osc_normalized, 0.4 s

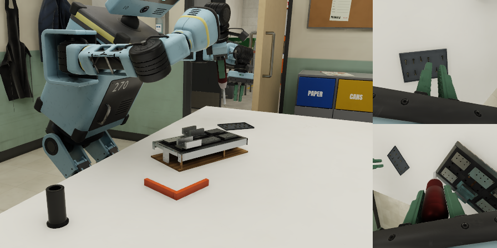R 494 13 295, 0 40 -92, 33 -87 -37, 34. L 470 356 141, 0 -27 -96, -91 -41 11, 12. Base. Camera 851 -1163 422, -37 89 -25, 92 39 2

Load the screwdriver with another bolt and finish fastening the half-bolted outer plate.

[-0.335, -0.484, -0.092, -0.286, 0.007, 0.001, 0.99, -0.249, 0.096, -0.346, 0.287, 0.051, 0.306, 0.78, 0.000, 0.000, 0.000]
